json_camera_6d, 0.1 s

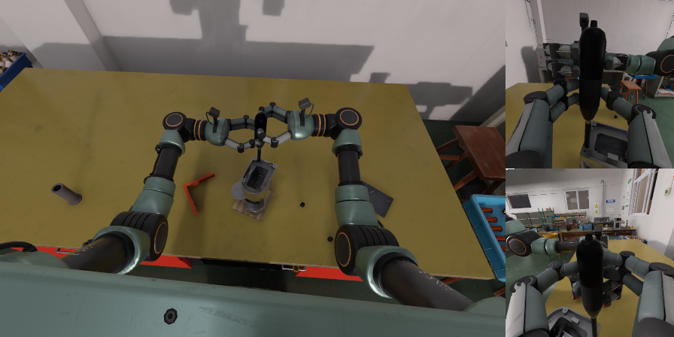R 9 -114 596, -100 1 -1, -1 -84 53, 26, tips 0 -21 128, 12 23 130, -12 23 130. L 15 -93 634, 99 11 -9, -14 84 -53, 26, tips 0 22 145, 12 -21 146, -12 -21 146. Base. Camera 799, 0 -54 -84
{"right": {"position": [0.009, -0.114, 0.596], "rotation": [0.005, -0.535, -0.845, -0.010, -0.845, 0.535], "gripper": 0.026, "thumb": [0.000, -0.021, 0.128], "index": [0.012, 0.023, 0.130], "middle": [-0.012, 0.023, 0.130]}, "left": {"position": [0.015, -0.093, 0.634], "rotation": [-0.019, -0.534, -0.845, -0.137, 0.839, -0.527], "gripper": 0.026, "thumb": [0.000, 0.022, 0.145], "index": [0.012, -0.021, 0.146], "middle": [-0.012, -0.021, 0.146]}, "base": [0.000, 0.000, 0.000]}

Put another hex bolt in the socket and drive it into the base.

{"right": {"position": [0.010, -0.113, 0.598], "rotation": [0.005, -0.535, -0.845, -0.010, -0.845, 0.535], "gripper": 0.012, "thumb": [0.000, -0.010, 0.122], "index": [0.012, 0.012, 0.125], "middle": [-0.012, 0.011, 0.125]}, "left": {"position": [0.014, -0.092, 0.636], "rotation": [-0.016, -0.538, -0.843, -0.135, 0.837, -0.531], "gripper": 0.011, "thumb": [0.000, -0.002, 0.135], "index": [0.012, -0.003, 0.140], "middle": [-0.012, -0.001, 0.138]}, "base": [0.000, 0.000, 0.000]}
